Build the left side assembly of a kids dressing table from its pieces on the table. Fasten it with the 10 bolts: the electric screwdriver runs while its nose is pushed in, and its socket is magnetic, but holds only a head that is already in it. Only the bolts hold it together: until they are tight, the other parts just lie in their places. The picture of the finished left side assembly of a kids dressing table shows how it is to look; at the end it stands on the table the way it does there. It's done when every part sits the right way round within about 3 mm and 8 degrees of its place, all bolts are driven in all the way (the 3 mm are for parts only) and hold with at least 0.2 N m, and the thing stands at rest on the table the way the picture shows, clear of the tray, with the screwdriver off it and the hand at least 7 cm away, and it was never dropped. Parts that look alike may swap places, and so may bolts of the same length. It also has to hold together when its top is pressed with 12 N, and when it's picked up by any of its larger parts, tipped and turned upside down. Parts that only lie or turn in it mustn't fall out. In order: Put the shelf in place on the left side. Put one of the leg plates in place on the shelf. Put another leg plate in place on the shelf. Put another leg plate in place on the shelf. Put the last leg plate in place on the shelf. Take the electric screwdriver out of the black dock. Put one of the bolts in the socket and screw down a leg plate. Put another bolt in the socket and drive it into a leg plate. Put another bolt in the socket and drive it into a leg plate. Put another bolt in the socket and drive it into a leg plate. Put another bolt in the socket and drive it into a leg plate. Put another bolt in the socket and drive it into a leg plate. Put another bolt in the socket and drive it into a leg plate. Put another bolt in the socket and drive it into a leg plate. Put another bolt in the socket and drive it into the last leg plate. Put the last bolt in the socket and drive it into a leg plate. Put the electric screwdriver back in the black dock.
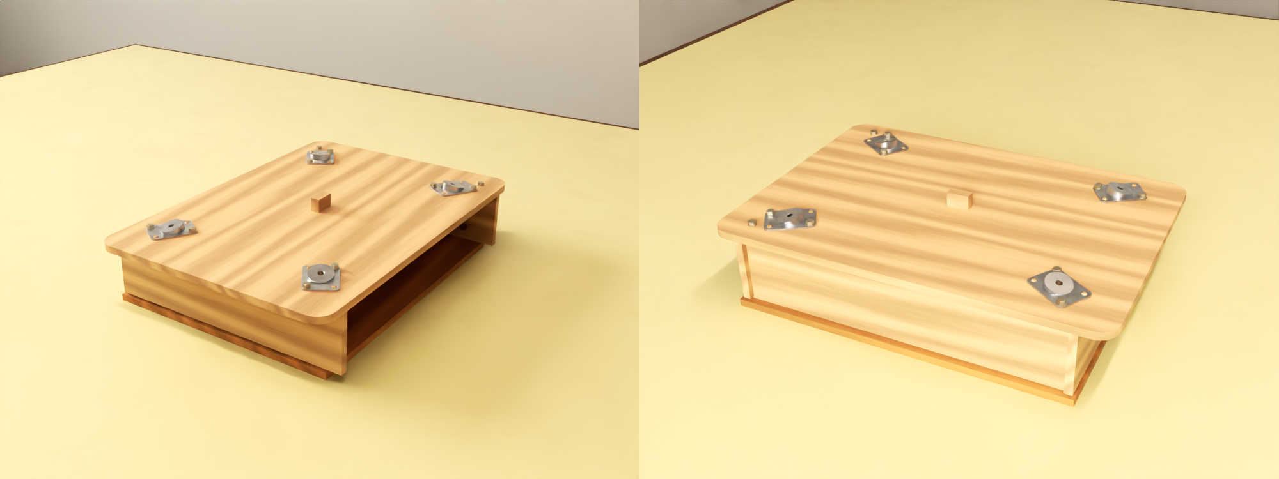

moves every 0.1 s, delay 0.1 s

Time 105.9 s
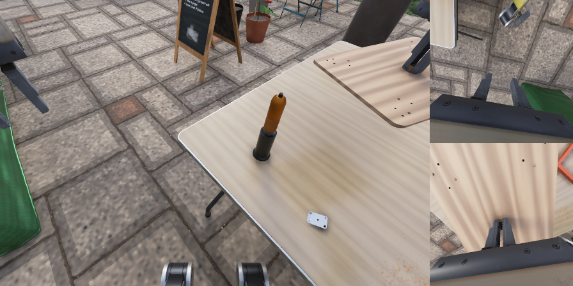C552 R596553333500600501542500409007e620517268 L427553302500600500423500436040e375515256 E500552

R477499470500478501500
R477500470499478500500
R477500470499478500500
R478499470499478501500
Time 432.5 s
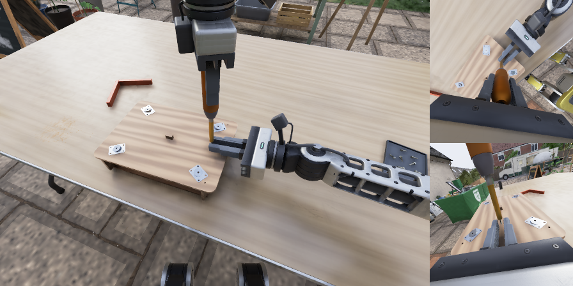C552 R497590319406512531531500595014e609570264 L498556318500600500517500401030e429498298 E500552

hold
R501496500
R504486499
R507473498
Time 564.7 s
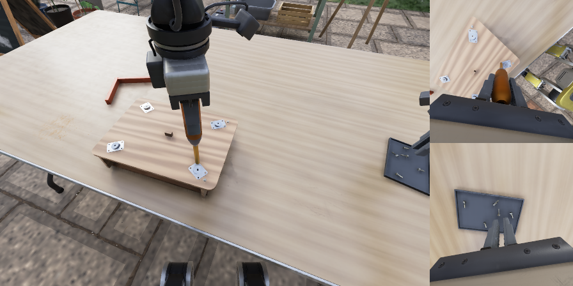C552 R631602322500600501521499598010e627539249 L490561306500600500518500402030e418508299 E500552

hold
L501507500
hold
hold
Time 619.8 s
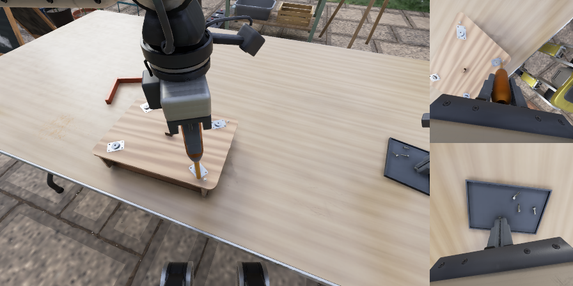C552 R631608311500600500524500597001e629535241 L491562297501600501518500402030e418510300 E500552

hold
hold
hold
hold
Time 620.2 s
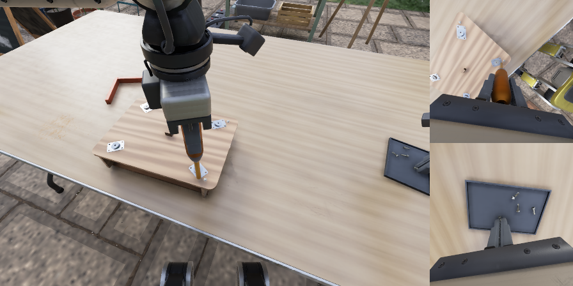C552 R631608311500600500524500597001e629535241 L491562297501600501518500402030e418510299 E500552

hold
hold
hold
hold
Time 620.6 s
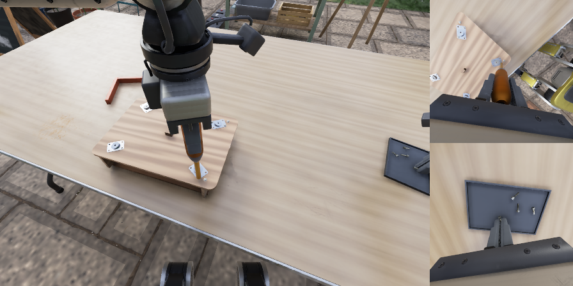C552 R631608311500600500524500597002e629535241 L491562297501600501518500402030e418510299 E500552

R500499501
R499489501
R495477501500500501500
R480471501501500506500
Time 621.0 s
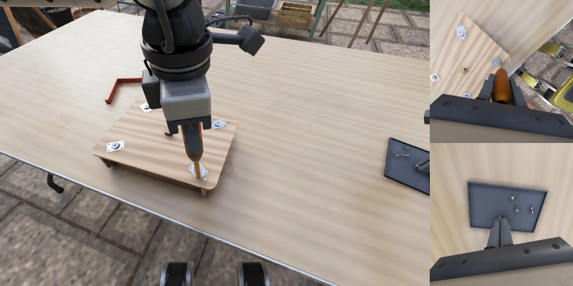C552 R630604311500600500524500597002e629534241 L491562297501600500518500402030e418510299 E500552

R466471503503501510500
R458472503504501511500
R454472503504501513500
R452473503503501514500
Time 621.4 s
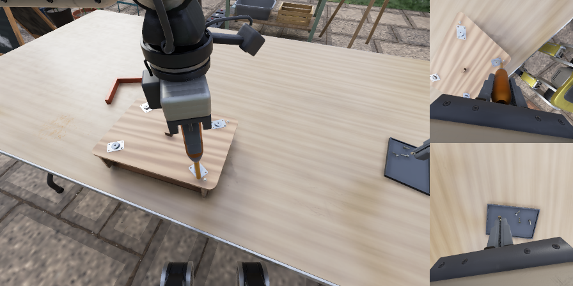C552 R615591312486599505525498597002e630530238 L491562297501600501518500402030e418510299 E500552

R451474504504500514500
R448480504504500514500
R446486504504501515500
R445493504504501515500
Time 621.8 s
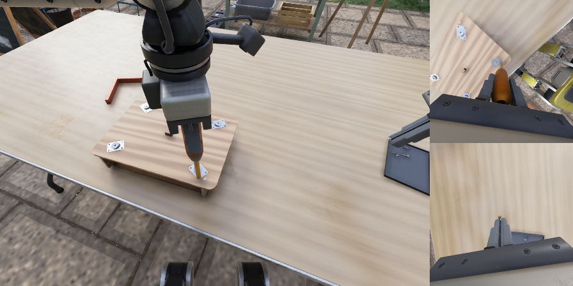C552 R593581313466593511526498597002e630528237 L491562297501600501518500402030e418510299 E500552

R445498504505501515500
R445499504505501516500
R445498504504500516500e499508510
R445498505504500516500
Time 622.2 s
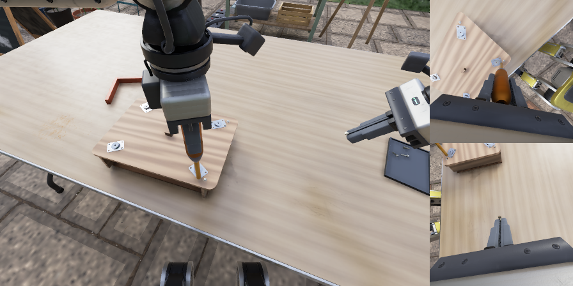C552 R568580315446582518528498596002e629531239 L491562297501600501518500402030e418510299 E500552

R446498505505501516500
R446499503505501515500
R446498503504501515500e495520517
R446500503504501515500
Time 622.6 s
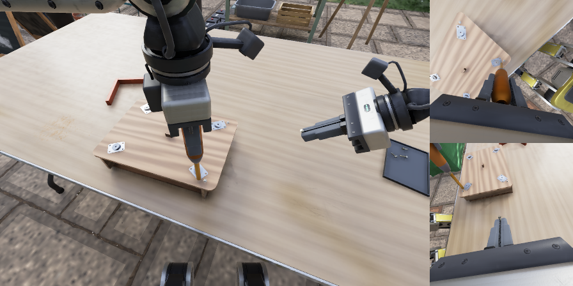C552 R544579316429566523529498596002e628539245 L491563297501600501518500402030e418510300 E500552

R447502504505500515500
R447506503504500515500
R448509503504501515500
R449511504504501515500
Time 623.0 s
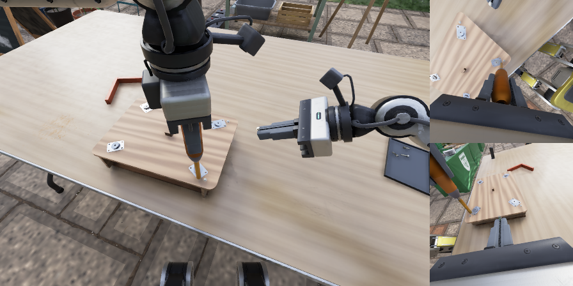C552 R521580317416547527530499596002e623550255 L491562297501600501518500402030e418510299 E500552

R452512504504501514500
R461512503503501511500
R472511502502500507500
R483513502502500504500
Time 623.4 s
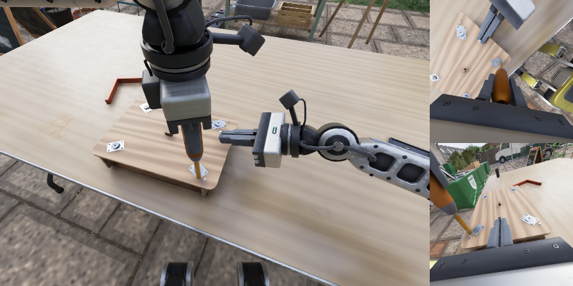C552 R502584318409528529531500595002e613565262 L491562297501600501518500402030e418510299 E500552

R490514503
R494515502
R496513502
R498508501
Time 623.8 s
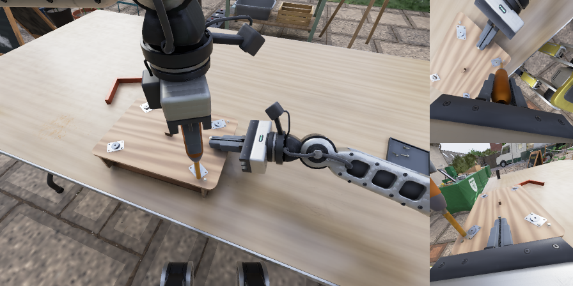C552 R497590319408526530531499595002e608571263 L491562297501600501518500402030e418510299 E500552

hold
hold
hold
hold
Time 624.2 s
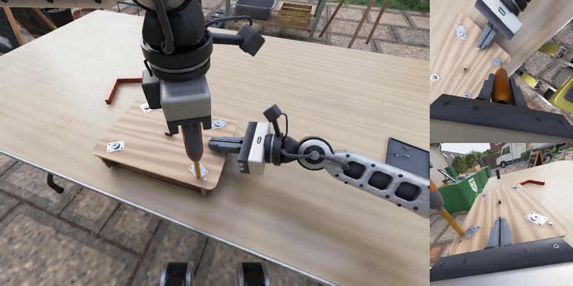C552 R497590319408525530531499595002e607572263 L491562297501600501518500402030e418510299 E500552

hold
hold
L500504500
L500501500
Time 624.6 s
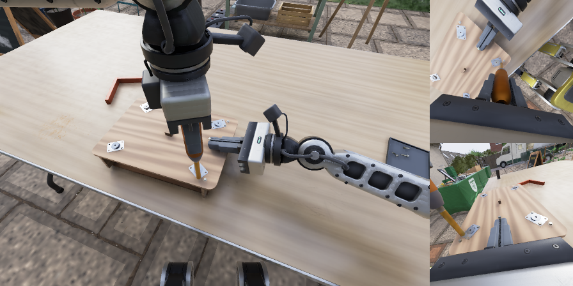C552 R497590319408525530531499595002e607572263 L491562297501600501518500402030e418510299 E500552

L500498500
L500497500
L500496500
L500492501
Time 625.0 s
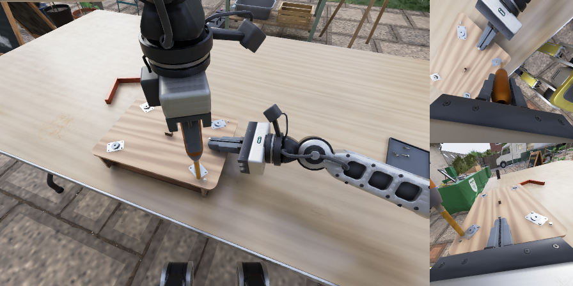C552 R497590319408525530531499595002e607572263 L491561297501600501518500402030e418509299 E500552

R501498501500500500500 L500486501
R501491501500500502500 L500481500
R501490500502500507500 L502478504
R500496499504500510500 L504478511
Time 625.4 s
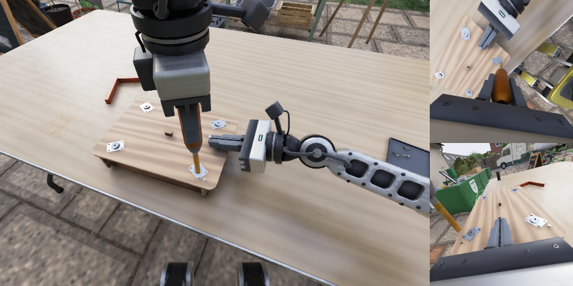C552 R497588319407521530530500595002e607573261 L491553298502600501518500402030e419505298 E500552

R500499500503500509500 L508484523
L512493535
R501500501 L512498538
L511499535
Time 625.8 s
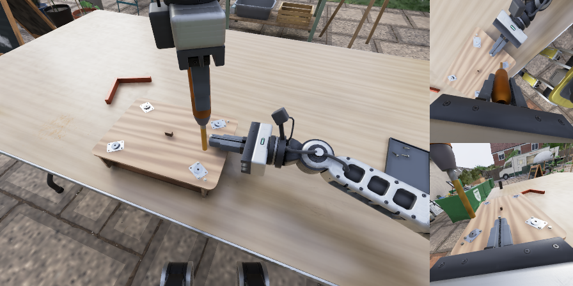C552 R497587319405512530530500595002e605579256 L496549311501600500518500402030e424505300 E500552

L508500525
L505503515
L502503507
hold
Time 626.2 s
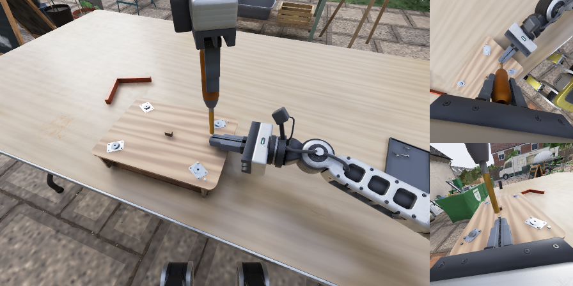C552 R497587319406513530530500595002e605579256 L498549319501600500518500402030e428506301 E500552

hold
hold
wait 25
L499501500
L499505500
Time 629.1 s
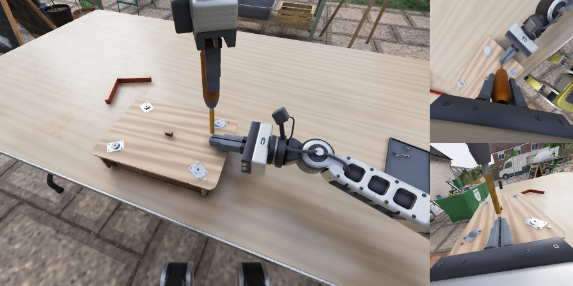C552 R497587319406513530530500595002e605579256 L498550319501600501518500402030e428506301 E500552

L499507500
L499505500
L500502501
L500501502
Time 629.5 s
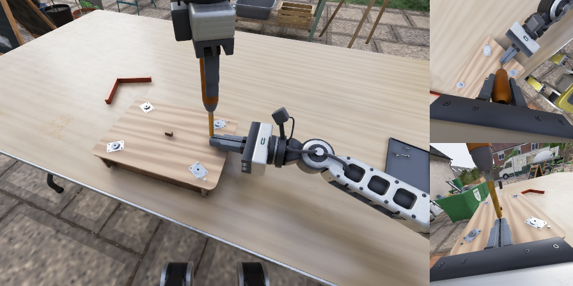C552 R497588319406513530530500595002e605579256 L498552319502600501518500402030e427507301 E500552

hold
L498500499
L498500497
L500500497
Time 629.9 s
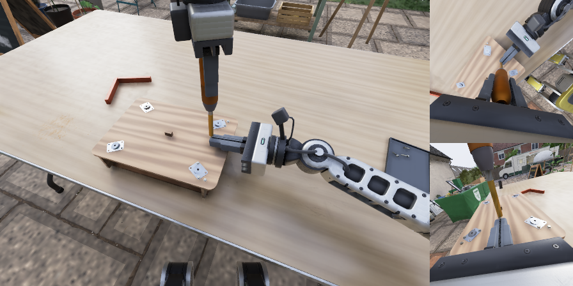C552 R497588319406513530530500595002e605579256 L497552319502600501518500402030e427508301 E500552

L502500498
L503501500
L501501502
L499501503
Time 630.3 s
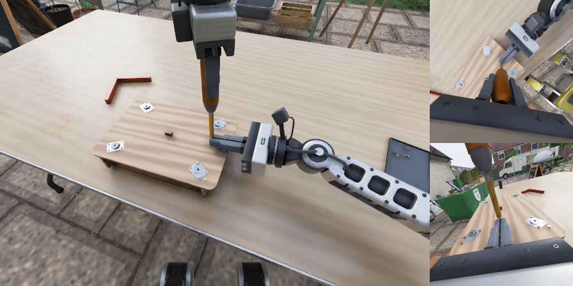C552 R498588319406513530530500595002e605579256 L498552319501600501518500402030e428507302 E500552

L497500501
L497500498
L500501497
L503501498
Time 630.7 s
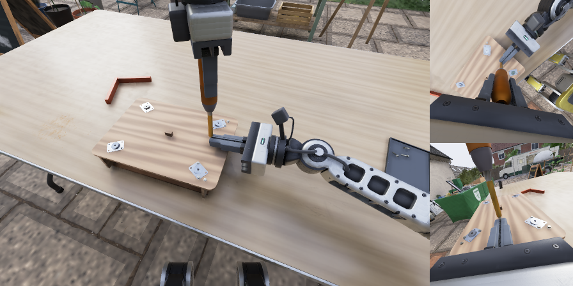C552 R497588319406513530530500595002e605579257 L497552319502600501518500402030e427508301 E500552

L503501500
L502500502
L500501502
L498501501
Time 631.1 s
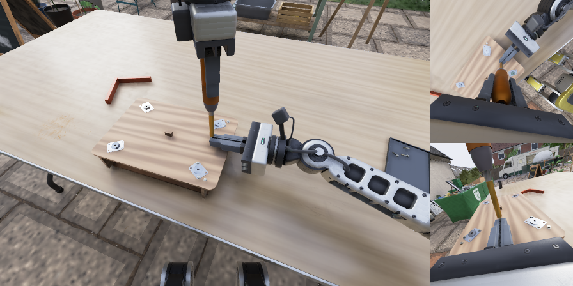C552 R498588319406513530531500595002e605578256 L498552319501600500518500402030e428508302 E500552

hold
L499500499
L500502499
L501504500e500498500
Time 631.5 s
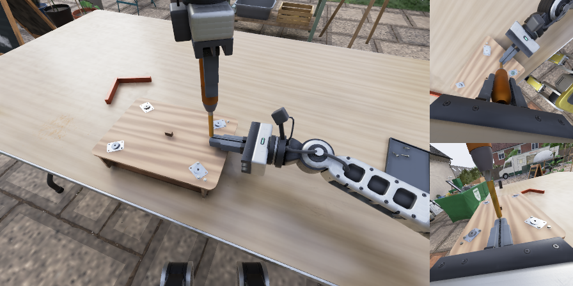C552 R497588319406513530530500595002e605578257 L497552319502600501518500402030e427508301 E500552

L500507500
L500508500
L500508500
hold
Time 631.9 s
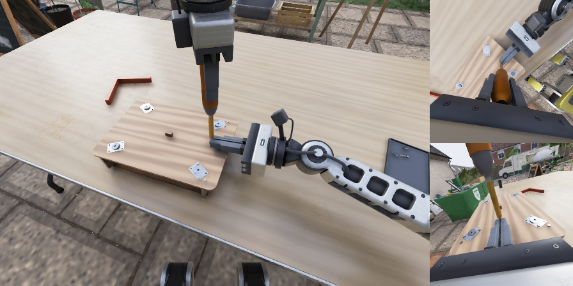C552 R498589319406514530531500595002e605579256 L498554319502600500518500402030e427508302 E500552

R499496499501500502500 L500502500
L500498500
L500496500
R500499500500500500500
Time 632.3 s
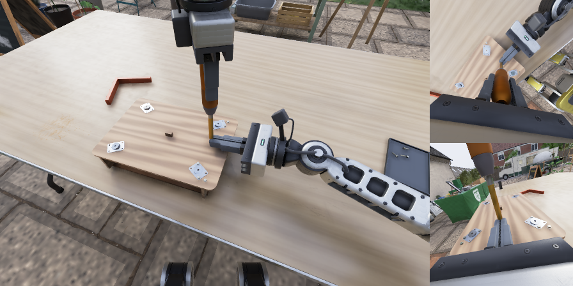C552 R497588319406512531531499595001e604579256 L497554319501600500518500402030e427508302 E500552

hold
hold
hold
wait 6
R500501500500500500515
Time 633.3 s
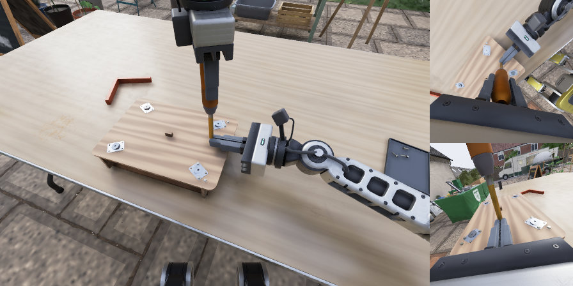C552 R497588319406512531531500595001e604579256 L497554319501600500518500402030e427508302 E500552

R500501500500500500511
hold
hold
R500499500
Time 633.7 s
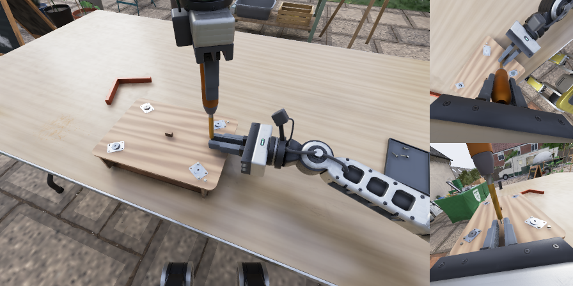C552 R497588319406512531531500595012e604579256 L498554319502600501518500402030e427508302 E500552

R502490499
R505479498e514482508
R509467497
R512458496
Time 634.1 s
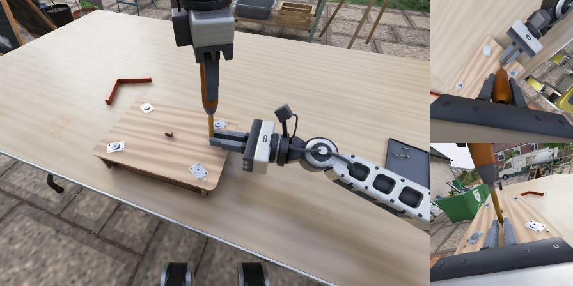C552 R498584319406512531531499595012e607576258 L498554319502600500518500402030e427508302 E500552

R519458496499500497500 L492497499
R527462499499499493500 L482495499
R537471502498499489500 L469495498
R545480504498499487500 L457497497
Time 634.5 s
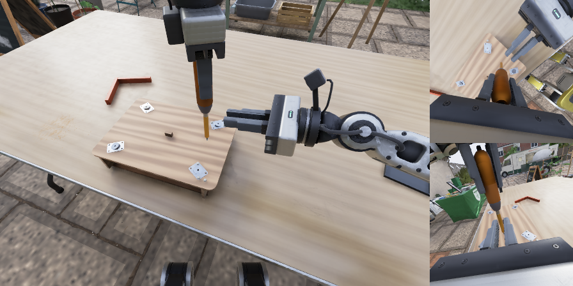C552 R507566318406517530531499595012e617559260 L494553319501600501518500402030e424508301 E500552

R548486504498499485500 L450499497
R549489504497499484500 L448500498
R551492505497499484500 L448499499
R553495506497498483500 L449498498500500501500
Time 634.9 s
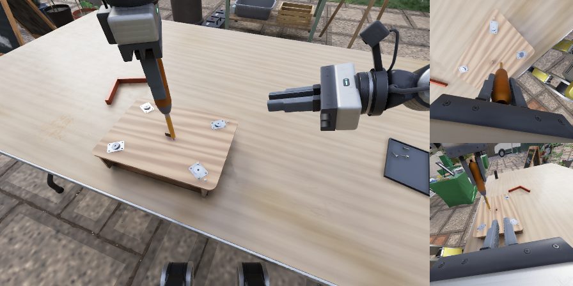C552 R528559319412539529529496596012e626544252 L473552318502600501518500402030e405510293 E500552

R553499506497498483500 L450499497e466505472
R553502505497498483503 L452500498
R553504504497498483500 L463502498
R553504505496498483496 L476506499
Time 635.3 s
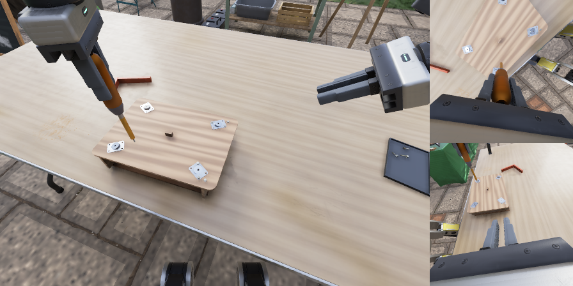C552 R551557322425561525526493596015e628536246 L451552317501600501518501402030e390514281 E500552

R553504504496498483500 L488509500
R554504504496498483500 L496511500
R555505504496497483500 L500508500
R554505504496497483500
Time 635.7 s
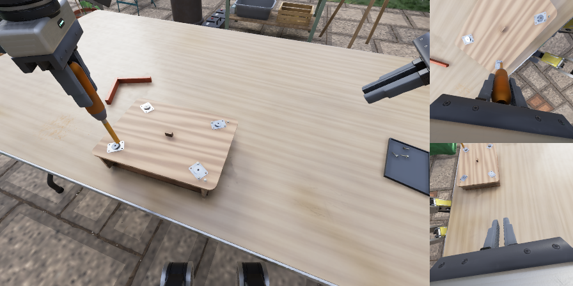C552 R574558323442579519522492597011e628534246 L444556316501600501518501402030e385517276 E500552

R554505504496497483500
R555506504496497483500
R554510504495497483500
R554513504495497483500
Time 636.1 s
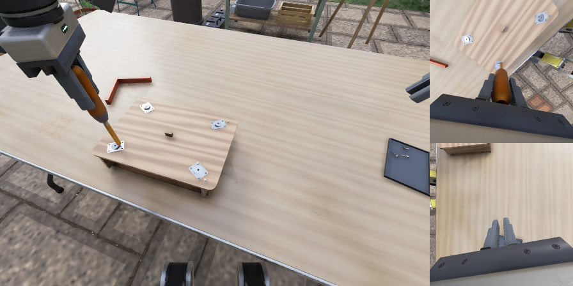C552 R598560325463592512516493598011e627534250 L444557316501600501518501402030e385517276 E500552

R553516504495497483500
R552519505495497484500
R546522504496497486500
R537525503496498488500
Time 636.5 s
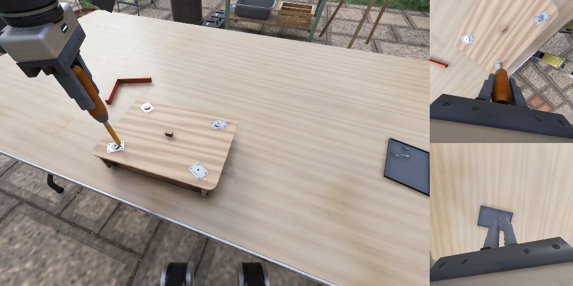C552 R621566326486599505512497599011e626535255 L444557316501600501518501402030e385517276 E500552

R526527502497498491500
R515529502498498495500
R507530501499499497500
R503530500
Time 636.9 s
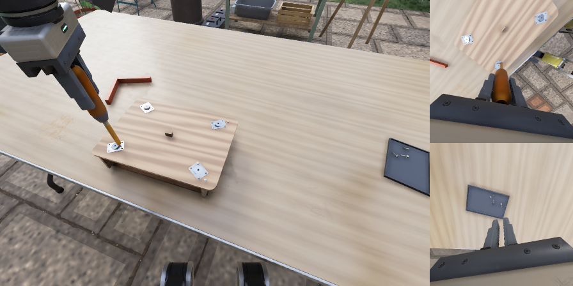C552 R633577327498600500509500600011e625537257 L444557316501600501518501402030e385517276 E500552

R501529500
R500529500
R500529500
R500529500
